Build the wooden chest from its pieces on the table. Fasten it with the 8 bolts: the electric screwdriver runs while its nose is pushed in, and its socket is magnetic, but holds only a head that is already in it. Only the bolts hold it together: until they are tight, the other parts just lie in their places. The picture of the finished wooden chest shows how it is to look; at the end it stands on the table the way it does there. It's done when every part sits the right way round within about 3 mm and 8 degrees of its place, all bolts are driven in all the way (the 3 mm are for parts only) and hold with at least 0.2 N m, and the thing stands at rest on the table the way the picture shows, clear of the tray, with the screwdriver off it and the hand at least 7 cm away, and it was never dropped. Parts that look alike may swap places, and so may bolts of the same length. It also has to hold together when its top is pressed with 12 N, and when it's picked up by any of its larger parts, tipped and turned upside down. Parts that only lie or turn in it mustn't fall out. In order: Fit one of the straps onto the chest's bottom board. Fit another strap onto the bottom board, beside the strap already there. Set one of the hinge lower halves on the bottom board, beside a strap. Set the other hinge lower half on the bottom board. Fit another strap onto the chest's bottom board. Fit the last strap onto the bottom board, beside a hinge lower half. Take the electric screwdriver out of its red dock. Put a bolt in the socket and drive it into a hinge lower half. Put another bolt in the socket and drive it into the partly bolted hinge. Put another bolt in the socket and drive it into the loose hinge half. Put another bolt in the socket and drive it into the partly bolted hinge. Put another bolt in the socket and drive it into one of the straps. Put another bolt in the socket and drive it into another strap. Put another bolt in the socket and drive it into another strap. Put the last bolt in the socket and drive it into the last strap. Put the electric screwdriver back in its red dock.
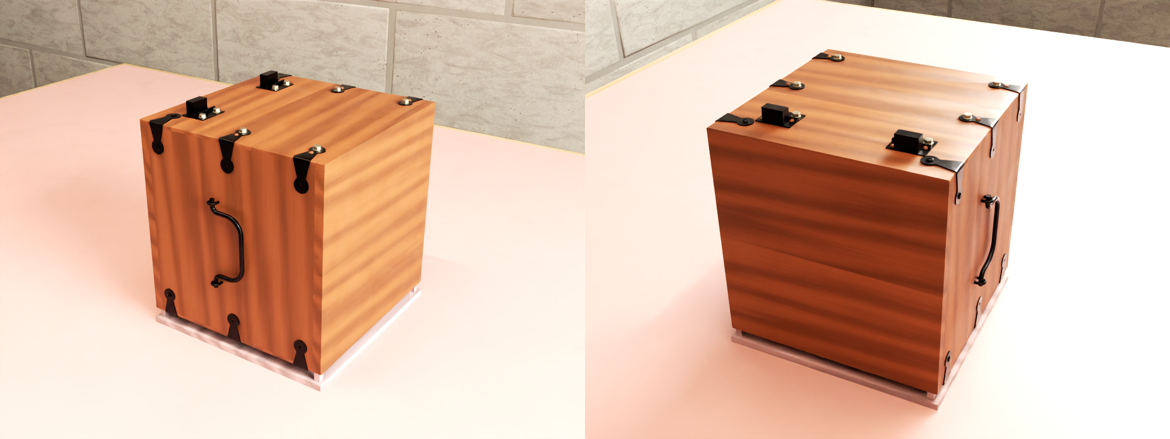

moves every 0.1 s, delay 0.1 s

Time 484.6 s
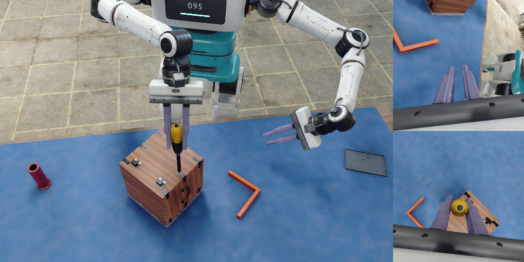C552 R487685383498590456400499503030e436634468 L562741431433571522456438565017e630679487

L552510501510482484500
L552510501510481484500
L551510501509481484500
L552510501508480484500
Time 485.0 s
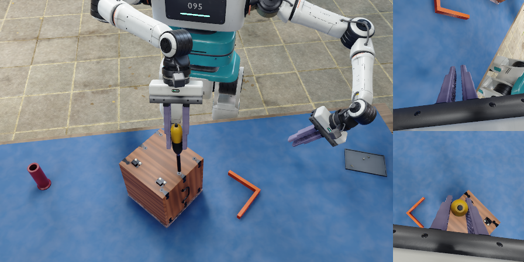C552 R487685383498590456400499503030e436634468 L586746431446582518427444538011e633673492

L553511501507479485500
L552511501506479485500
L551510502506478485500
L551510502505478486500
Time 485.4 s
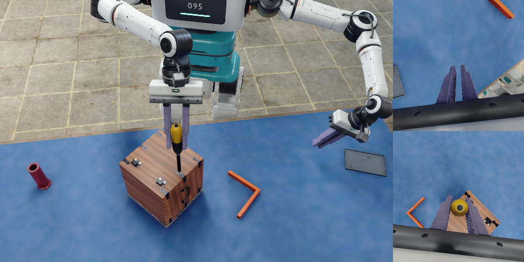C552 R487685383498590456400499503030e436634468 L610751431461591514408460505011e635669496

L552511501503478486500
L553511501502477486500
L555511502502476487500
L554512502501476487500
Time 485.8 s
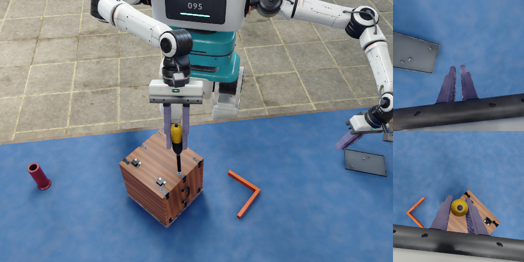C552 R487685383498590456400499503030e436634468 L634756432477597509407481470011e636667498

L553514502499477487500
L551518501498477488500
L547521500498478489500
L533521500498484492500
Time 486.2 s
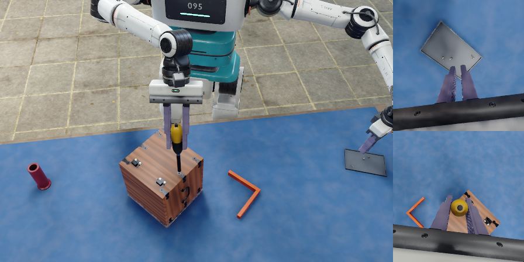C552 R487685383498590456400499503030e436634468 L658762433493600503422497438011e636668498

L516519500499492495500
L505513500
L501507500499500499500
L500503500
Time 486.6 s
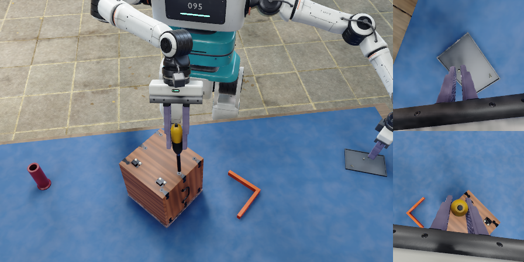C552 R487685383498590456400499503030e436634468 L667770434500600502433502426011e635673496

L499501500500500500500
hold
hold
hold
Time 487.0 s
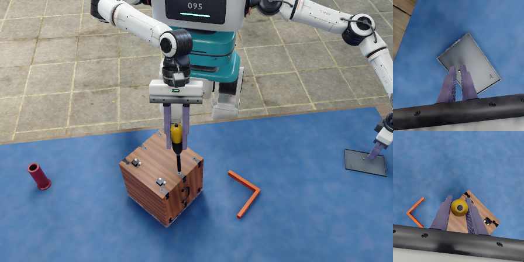C552 R487685383498590456400499503030e436634468 L667771434501600501433501426011e635673496

hold
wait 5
R500500500
R500501500
R500503499
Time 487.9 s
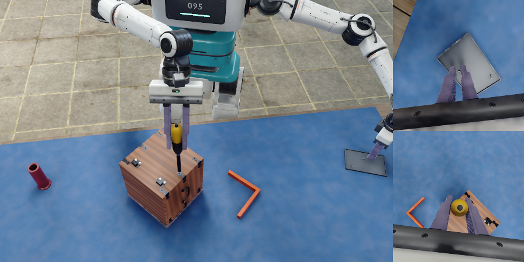C552 R487685383498590456400499503030e436634468 L667771434501600501433501426011e635673496

R500503500
R499502500
R499501500
R499501500
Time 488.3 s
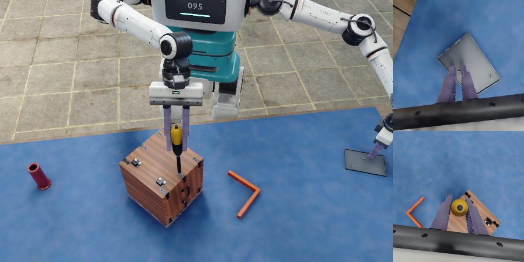C552 R487686383498590456400499503030e436635468 L667771434501600501433501426011e635673496

R500501500
hold
R500502501
hold
R499503500
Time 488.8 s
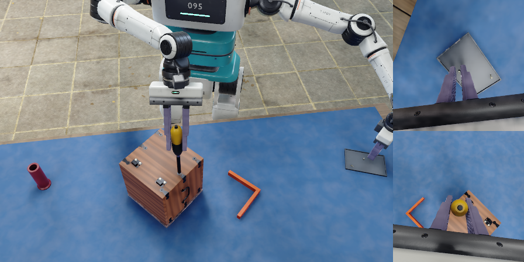C552 R486686383498589455400499503030e436635468 L667771434501600501433501426011e635673496

hold
R500503500
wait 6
R500501500
R500500500
R499500501
hold
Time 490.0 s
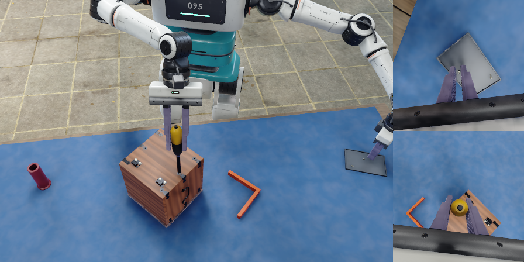C552 R486686383498589455400499503030e436635468 L667771434501600501433501426011e635673496

R499500501
R500499501
R500500501
hold
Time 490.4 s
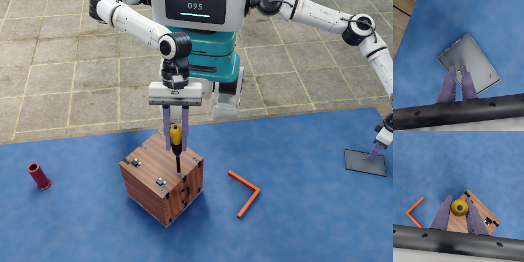C552 R486687383498590455400499503030e435635468 L667771434501600501433501426011e635673496

R500501500
R500501500
hold
hold
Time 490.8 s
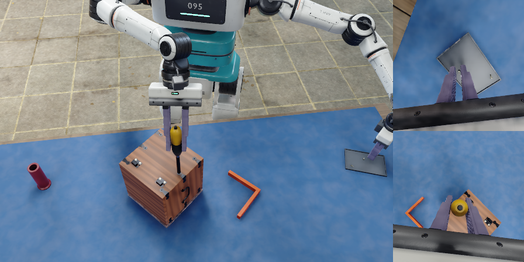C552 R486687383498590456400499503030e435635468 L667771434501600501433501426011e635673496

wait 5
R500500500
R500501500
R500502501
R500503501
R500504501
R500505500
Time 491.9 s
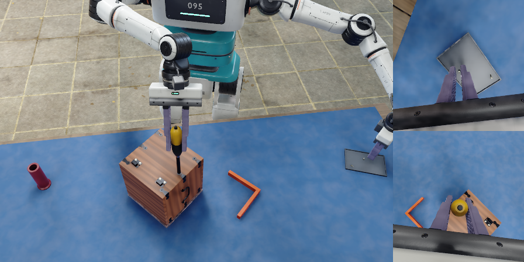C552 R486687383498589455400499503030e435635468 L667771434501600501433501426011e635673496

R500505500
R500505500
R500506500
hold
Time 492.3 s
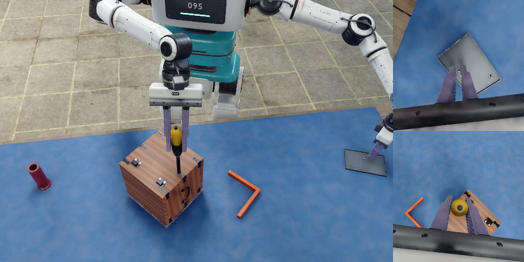C552 R486688383498589455400499503030e435636468 L667771434501600501433501426011e635673496

hold
hold
hold
hold
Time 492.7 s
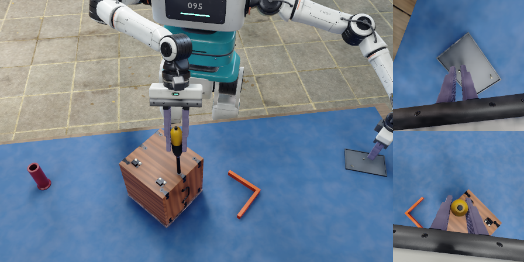C552 R486688383498589455400499503030e435636468 L667771434501600501433501426011e635673496

R500505500
hold
hold
R500505500
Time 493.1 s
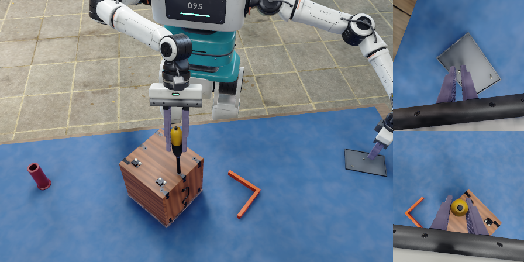C552 R486688383498589455400499503030e435636468 L667771434501600501433501426011e635673496

R500506500
hold
R500506500
R500506500
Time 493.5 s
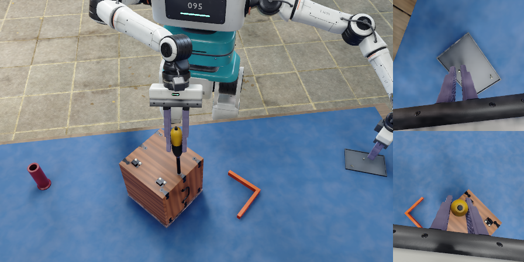C552 R486688383498589455400499503030e435636468 L667771434501600501433501426011e635673496

R500507500
hold
hold
hold
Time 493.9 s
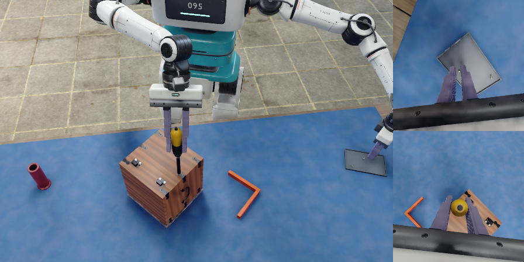C552 R486689383498589455400499503030e435636468 L667771434501600501433501426011e635673496

R500507500
hold
hold
hold
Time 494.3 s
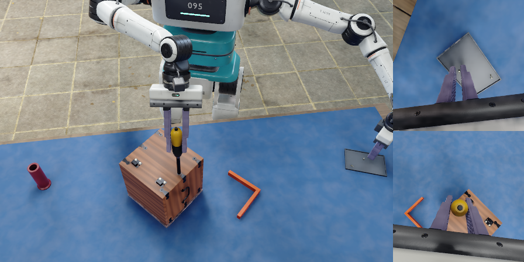C552 R486689383498589455400499503030e435636468 L667771434501600501433501426011e635673496

hold
hold
hold
hold
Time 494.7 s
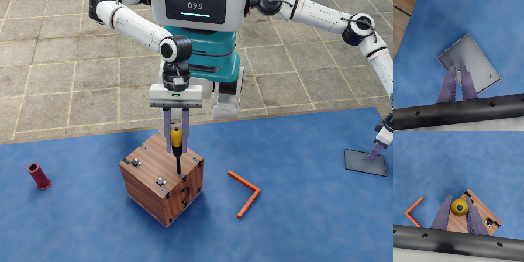C552 R486689383498589455400499503030e435636468 L667771434501600501433501426011e635673496

hold
hold
hold
hold
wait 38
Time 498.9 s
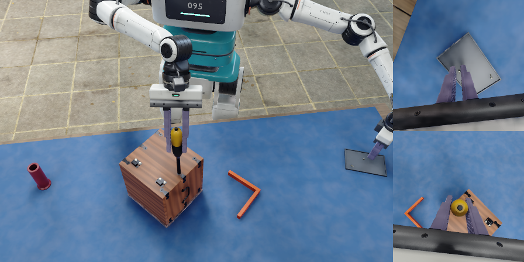C552 R486689383498589455400499503030e435636468 L667771434501600501433501426011e635673496

hold
hold
hold
hold
